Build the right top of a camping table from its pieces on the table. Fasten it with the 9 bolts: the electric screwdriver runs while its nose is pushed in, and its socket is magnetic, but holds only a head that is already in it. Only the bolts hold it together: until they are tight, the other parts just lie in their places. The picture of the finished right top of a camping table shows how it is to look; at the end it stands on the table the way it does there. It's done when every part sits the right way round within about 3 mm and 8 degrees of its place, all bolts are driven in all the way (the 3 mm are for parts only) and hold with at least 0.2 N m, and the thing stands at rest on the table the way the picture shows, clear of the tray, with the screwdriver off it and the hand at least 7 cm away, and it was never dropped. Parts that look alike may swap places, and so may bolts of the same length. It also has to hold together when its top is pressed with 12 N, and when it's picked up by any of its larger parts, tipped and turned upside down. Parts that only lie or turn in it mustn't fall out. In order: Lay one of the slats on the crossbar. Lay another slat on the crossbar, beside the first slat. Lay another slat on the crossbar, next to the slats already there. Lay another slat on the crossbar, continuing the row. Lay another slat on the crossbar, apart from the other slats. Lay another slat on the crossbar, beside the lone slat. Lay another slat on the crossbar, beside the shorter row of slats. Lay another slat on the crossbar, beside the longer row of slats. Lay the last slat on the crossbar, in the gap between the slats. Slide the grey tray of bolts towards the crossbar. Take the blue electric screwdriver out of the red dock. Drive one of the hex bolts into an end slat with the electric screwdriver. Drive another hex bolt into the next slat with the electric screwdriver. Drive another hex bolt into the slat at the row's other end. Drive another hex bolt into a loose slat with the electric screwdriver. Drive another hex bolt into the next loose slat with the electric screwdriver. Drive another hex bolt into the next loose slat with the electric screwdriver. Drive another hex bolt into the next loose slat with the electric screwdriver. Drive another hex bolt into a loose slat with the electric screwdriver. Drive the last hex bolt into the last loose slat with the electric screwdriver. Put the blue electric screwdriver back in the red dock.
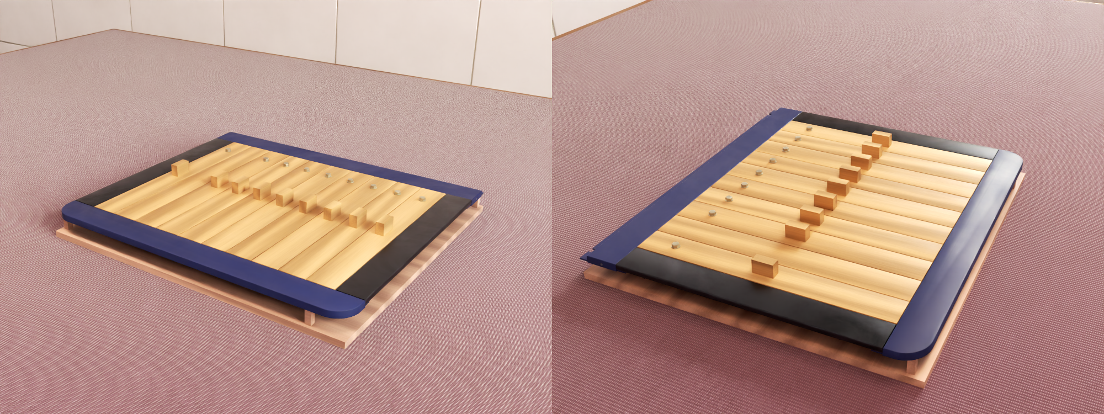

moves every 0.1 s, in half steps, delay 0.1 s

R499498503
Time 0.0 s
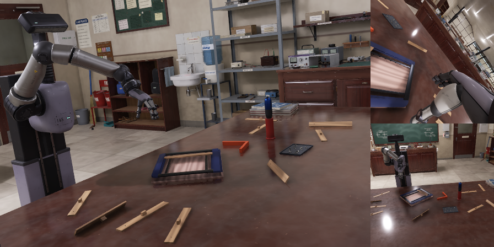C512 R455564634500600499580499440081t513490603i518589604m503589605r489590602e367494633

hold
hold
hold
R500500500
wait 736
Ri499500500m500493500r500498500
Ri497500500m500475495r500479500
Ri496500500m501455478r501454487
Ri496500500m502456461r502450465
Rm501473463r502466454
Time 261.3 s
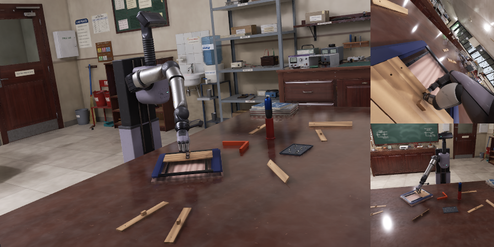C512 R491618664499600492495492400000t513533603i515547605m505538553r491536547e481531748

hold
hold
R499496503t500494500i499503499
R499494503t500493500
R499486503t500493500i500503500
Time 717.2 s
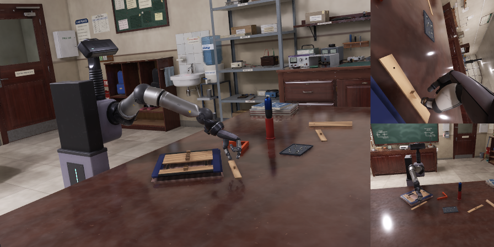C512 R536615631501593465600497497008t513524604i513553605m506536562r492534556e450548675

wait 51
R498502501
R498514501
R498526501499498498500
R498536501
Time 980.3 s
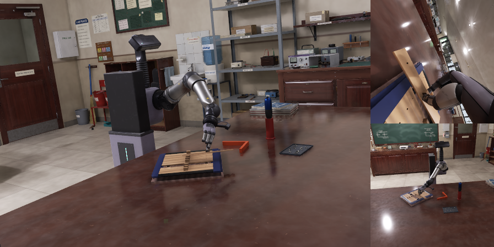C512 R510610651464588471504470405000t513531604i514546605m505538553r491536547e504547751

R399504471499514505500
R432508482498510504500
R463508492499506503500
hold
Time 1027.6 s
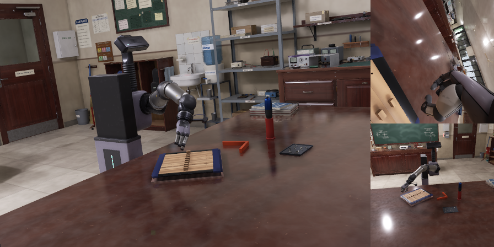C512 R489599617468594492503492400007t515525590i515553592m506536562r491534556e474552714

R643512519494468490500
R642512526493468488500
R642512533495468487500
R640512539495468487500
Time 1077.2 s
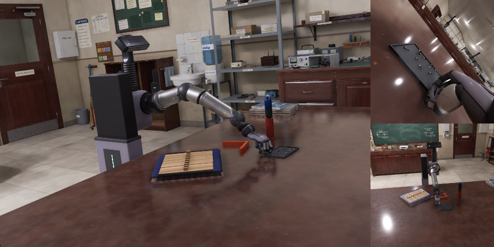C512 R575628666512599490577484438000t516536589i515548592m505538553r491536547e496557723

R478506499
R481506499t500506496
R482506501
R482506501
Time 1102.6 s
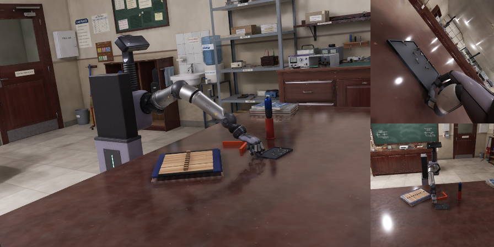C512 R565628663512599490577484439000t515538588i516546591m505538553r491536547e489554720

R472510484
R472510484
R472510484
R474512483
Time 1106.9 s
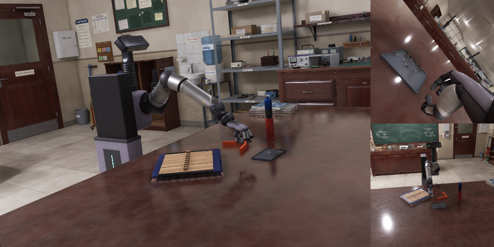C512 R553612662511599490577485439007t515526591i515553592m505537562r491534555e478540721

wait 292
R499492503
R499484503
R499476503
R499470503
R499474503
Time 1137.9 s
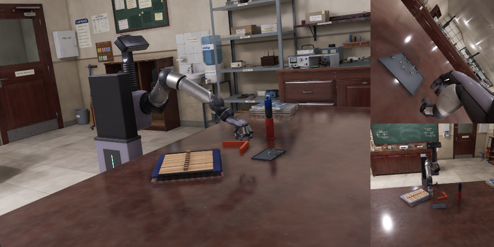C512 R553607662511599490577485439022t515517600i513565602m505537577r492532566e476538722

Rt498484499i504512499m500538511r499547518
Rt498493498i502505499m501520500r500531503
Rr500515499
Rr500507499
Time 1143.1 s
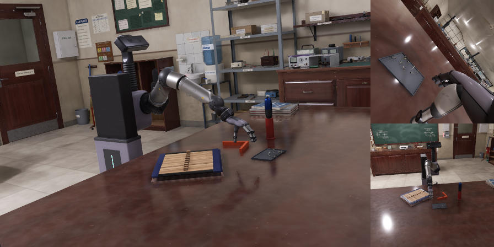C512 R553607662511599490577485439081t512490603i517589604m504590605r489590602e476538722

Re473524477
Re468530472
Re465536472
Re463544468
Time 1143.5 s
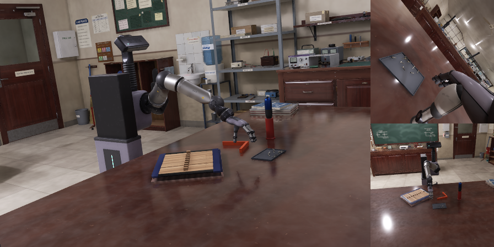C512 R553607662511599490578485439081t512490603i517589604m504590605r489590602e473541719

Re460552467
Re462560466
Re463570468
Re467578471
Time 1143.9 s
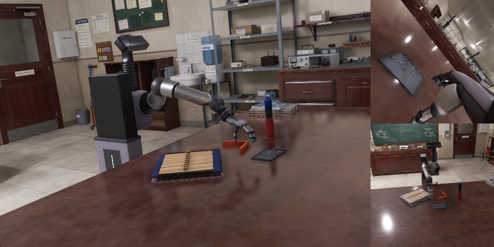C512 R553607662511599490578485439081t512490603i517589604m504590605r489590602e466548714

Re472586472
Re478590478
Re486594483
Re493598488
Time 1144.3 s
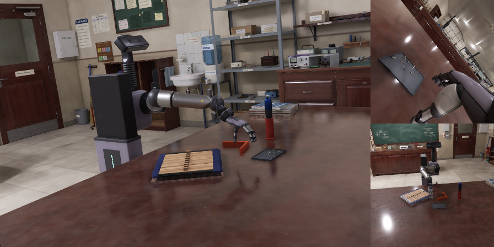C512 R553607662511599490577485439081t512490603i517589604m504590605r489590602e461561709

Re503600494
Re512598500
Re520598507
Re528594512
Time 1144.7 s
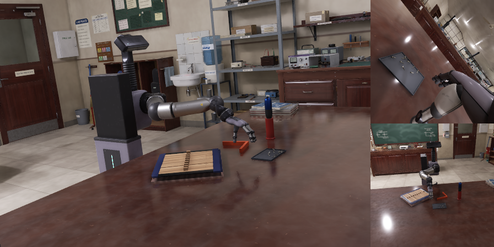C512 R553607662511599490577485438081t512490603i517589604m504590605r489590602e461581708

Re536592518
Re542588524
R503496505497498499500e546574527
R511488512498494497500
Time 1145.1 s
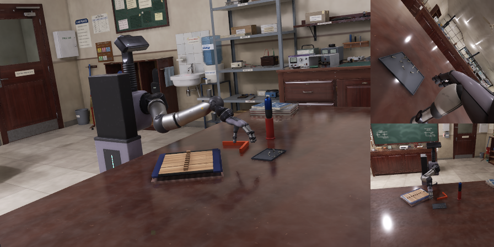C512 R553607662511599490577485438081t512490603i517589604m504590605r489590602e465592710

R526476524495488491500
R546458540491478484500e523510508
R566444554487470478500
R579432565485464474500
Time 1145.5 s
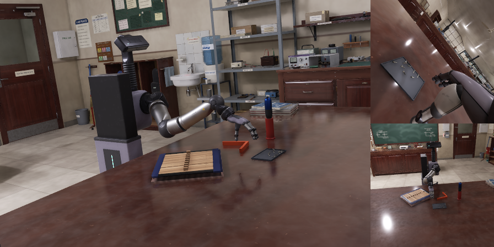C512 R556604664516598489580481443081t512490603i517589604m504590605r489590602e470598713

R584428569484462472500
R583428572484460472500e541494511
R585428571484460472500
R585426566483462471500
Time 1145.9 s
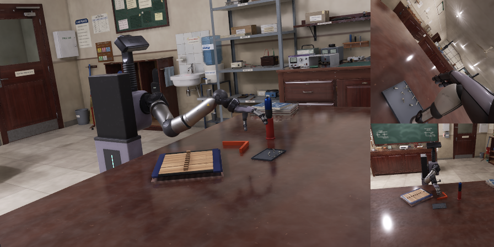C512 R569594675532594485586465463081t512490603i517589604m504590605r489590602e475597714

R582422561482462469500
R573414555479466468500
R564402546478470466500e547480514
R551392535474474464500
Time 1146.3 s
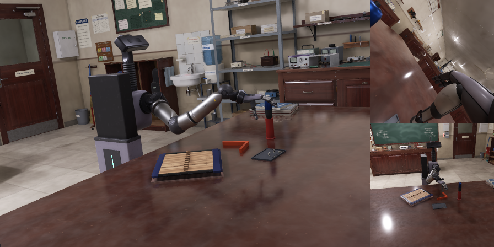C512 R583582684550585485584448485081t512490603i517589604m504590605r489590602e483594716

R538382526473478462500
R523374516471484461500
R514368508470490460500
R511366503468492461500
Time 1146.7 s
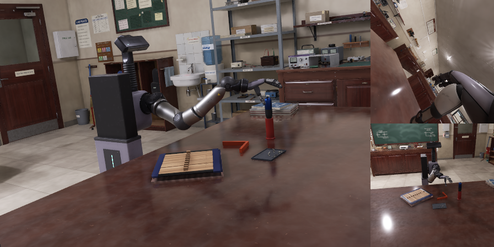C512 R590564689568571482573432505081t512490603i517589604m504590605r489590602e489590717

R512372500466496464500e541464518
R514396501462502478500
R521426513460506495500
R537466543464508514500
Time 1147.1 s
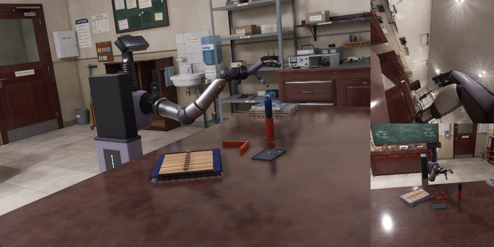C512 R593543688580553472558421521081t512490603i517589604m504590605r489590602e495585720

R550498578470506531500
R557520603475504540500
R559532618478502545500
R553536627478504543500
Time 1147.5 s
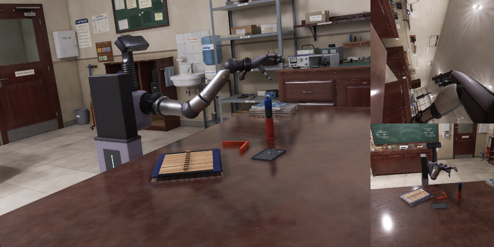C512 R599541697573556460568434532081t512490603i517589604m504590605r489590602e500578723

R547536632478504543500
R536534638478506538500
R528532641477506536500
R522532642476508535500
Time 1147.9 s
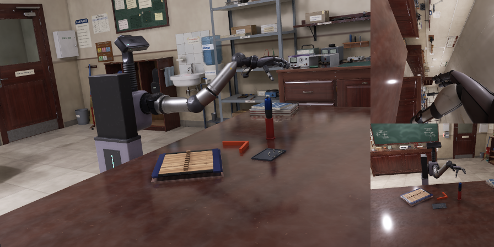C512 R607547717557566452582456537081t512490603i517589604m504590605r489590602e508573730

R519534641475508533500
R513538643473510529500
R509542643471510526500
R503546641469512523500
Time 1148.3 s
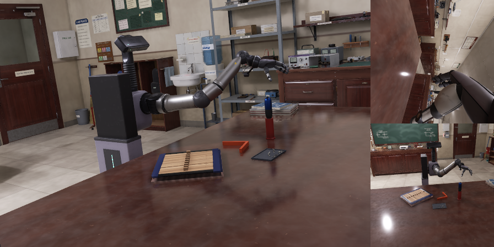C512 R611552740542568440590478538081t512490603i517589604m504590605r489590602e515570740

R500550639468512521500
R495554635464514518500
R491562628463514517500
R486576615460516514500e523496572
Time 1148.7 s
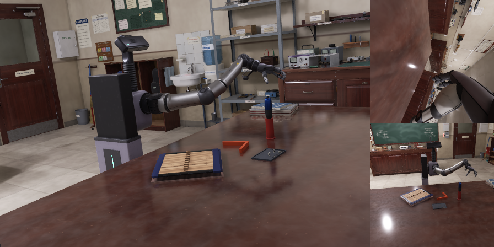C512 R611561762529561426594496534081t512490603i517589604m504590605r489590602e521569752

R480588593458520511500e517496562
R474596563456522507500
R468592532455526503500e507504535
R467578498460528498500
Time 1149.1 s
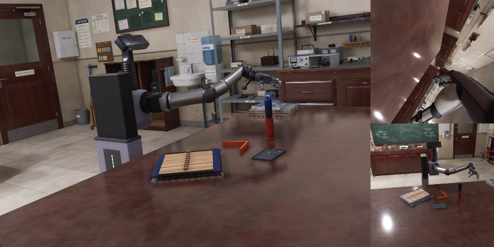C512 R609574778517543412597509523081t512490603i517589604m504590605r489590602e525569763

R464562465463532496500e501500506
R464544433467536491500
R465530412471536489500e494496478
R467522403475534489500
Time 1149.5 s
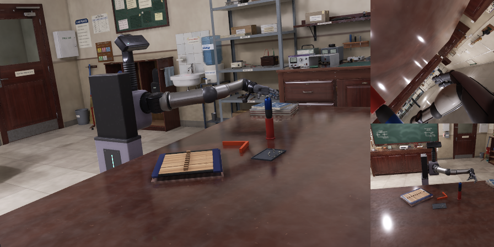C512 R603585774502523403599511504081t512490603i517589604m504590605r489590602e525570765

R471518406481528490500e490496462
R473514414487518494500
R477508425493510495500
R482508437e485500453
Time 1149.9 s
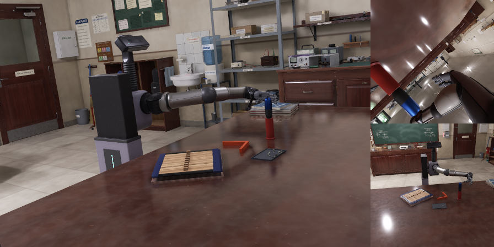C512 R599588759487511401599504487081t512490603i517589604m504590605r489590602e524569759

R487506450
R493504467
hold
hold
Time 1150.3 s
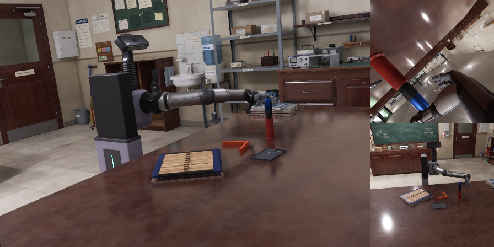C512 R596590750485510402599503485081t512490603i517589604m504590605r489590602e521570752

hold
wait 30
R496498493
R496498477
R494500462501500502500
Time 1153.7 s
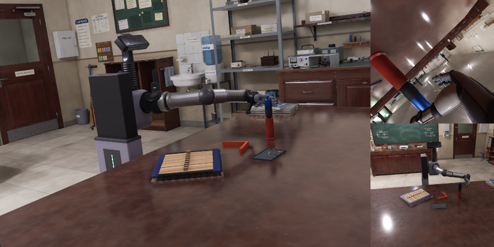C512 R596590749485510402599503485081t512490603i517589604m504590605r489590602e521570751

R493502451
R491504448
R488506447
R488506451
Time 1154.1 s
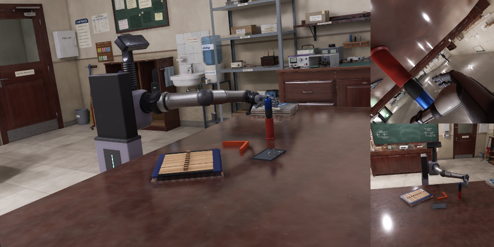C512 R595590742485510402599504485081t512490603i517589604m504590605r489590602e519570746

R496508461499498503500e487476482
R499510466499496503500e493406520
R494504457499500503500e494366550
R485498442500506500500e490380547
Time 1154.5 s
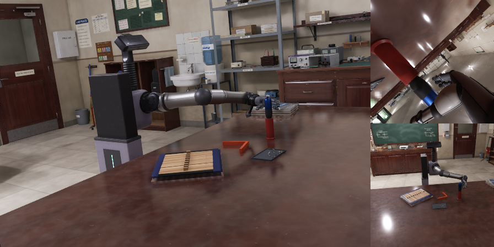C512 R595592736487510401599505487081t512490603i517589604m504590605r489590602e517566743

R482496437e489420532
R487500445e490452519
R491502461502502499500
R494500478
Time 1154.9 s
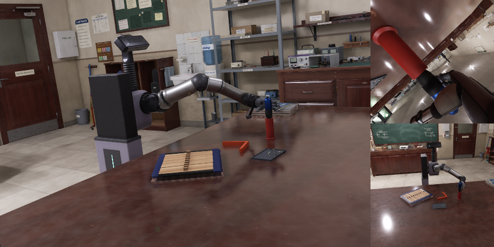C512 R593592727485510402599505485081t512490603i517589604m504590605r489590602e515550749

hold
hold
Rt500510501i500495501m500494500r500495500
hold
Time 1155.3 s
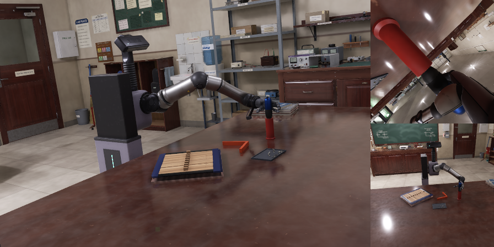C512 R593593725484510402599505485081t512490603i517589604m504590605r489590602e515548750

Rt500509501i500494500m500494500
Rt500507500i500495500m500494500r500496500
Rt500507500i500495500m500494500r500496500
Rt500506500i500494500m500494500r500496500
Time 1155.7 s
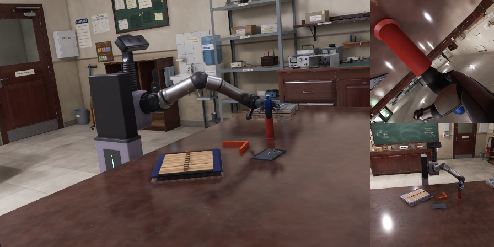C512 R593593725484510402599505485070t512500604i517581605m504583605r490584602e515548750

Rt500507500i500495500m500494500r500496500
Rt500507500i500495500m500495500r500496500
Rt500506500i500495500m500495500r500495500
Rt500505500i500495500m500495500r500495500
